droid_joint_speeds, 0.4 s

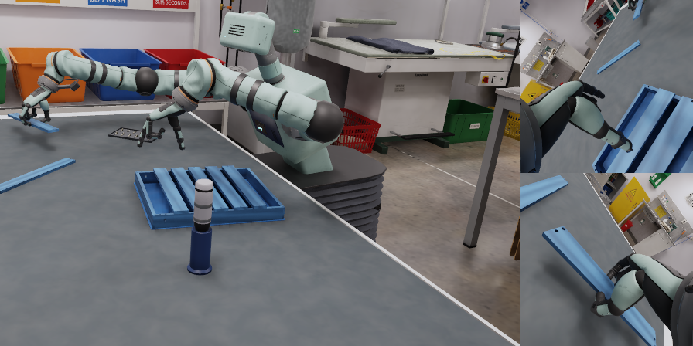R joints 101 48 -41 46 93 -82 19, 813 -253 52, 0 0 -100, 94 33 0, 17, tips 14 18 91, 14 58 92, 5 38 53. L joints 108 93 -59 112 116 -80 48, 595 253 139, 0 0 -100, -91 41 0, 61, tips 13 10 103, 13 -89 104, 5 -37 62. Torso joints 47. Base. Camera 1020 1501 567, -46 -82 -35, -88 46 9

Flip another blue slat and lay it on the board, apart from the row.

[-0.11, 0.44, -0.09, 1.09, 0.16, -0.33, 0.94, 0.97, 0.000, 0.000, 0.000, 0.000, 0.000, 0.000, 0.000, 0.000, 0.000, 0.00, 0.00, 0.00, 0.00, 0.00, 0.00, 0.00, 0.25, 0.000, 0.000, 0.000, 0.000, 0.000, 0.000, 0.000, 0.000, 0.000, -0.001, 0.000, 0.000, 0.000]
